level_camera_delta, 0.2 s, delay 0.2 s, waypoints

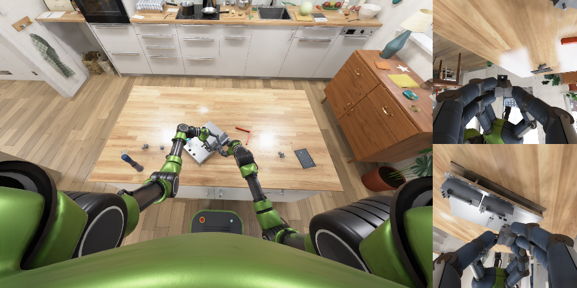R 42 800 430, -52 77 37, -29 25 -92, 25, tips 0 -23 146, 12 16 145, -12 23 147. L 9 802 448, 75 53 -40, 53 -12 84, 20, tips 0 18 146, 12 -19 147, -12 -19 147. Base. Camera 978, 0 87 50, 100 0 0

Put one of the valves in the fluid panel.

R510486492500500500501t500500500i500502501m500500500 L488506505506501508485t500494498i500504499m500504499
